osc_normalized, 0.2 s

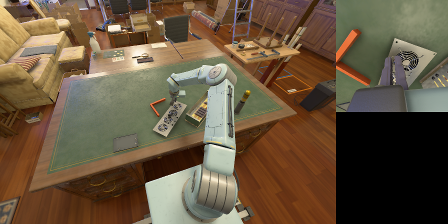R 679 -94 818, 13 -4 -99, -28 -96 0, 6. Base. Camera 14 160 1526, 62 -19 -76, -30 -95 0

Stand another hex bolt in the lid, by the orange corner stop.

[0.022, -0.043, 0.002, 0.000, -0.026, -0.026, 0.99, 0.000, 0.000, 0.000]
